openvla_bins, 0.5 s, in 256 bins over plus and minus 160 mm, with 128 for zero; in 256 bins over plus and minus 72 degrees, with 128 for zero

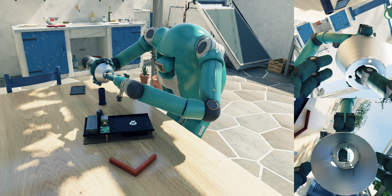R -207 -121 1137, 53 34 -77, 43 -90 -10, 90, tips 0 -57 145, 12 51 146, -12 51 147. L -157 -98 1119, -48 -29 83, -81 -22 -54, 32, tips 0 25 146, 12 -24 147, -12 -24 146. Base. Camera 590, 1 -92 -39

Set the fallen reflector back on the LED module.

128 128 128 128 128 128 153 128 128 128 128 128 128 128 128 128 141 135 110 131 122 128 71 128 128 128 128 128 128 128 128 128 128 128 128
